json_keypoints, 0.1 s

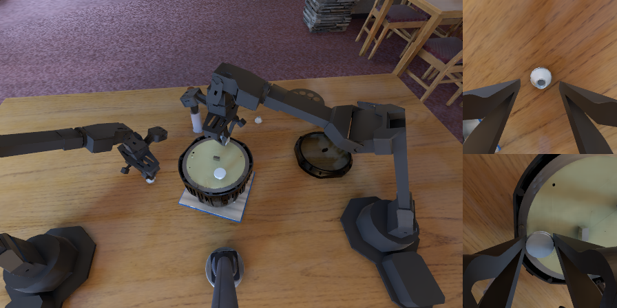R 312 -29 185, -2 1 -100, -88 48 2, 31. L 308 235 41, 0 0 -100, 68 73 0, 46. Head -6 54. Camera -87 -8 659, 59 -6 -81, -10 -99 0
{"right": {"points": [314.5, -29.8, 305.4, 334.6, -41.4, 185.0, 290.0, -16.8, 185.9]}, "left": {"points": [308.5, 235.0, 161.1, 330.6, 259.2, 41.1, 285.6, 210.9, 41.2]}, "head": [-0.104, 0.942]}

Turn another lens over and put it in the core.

{"right": {"points": [314.3, -29.8, 304.3, 333.7, -40.9, 183.9, 290.6, -17.1, 184.8]}, "left": {"points": [308.9, 235.0, 159.1, 331.1, 259.1, 39.0, 286.1, 210.8, 39.2]}}
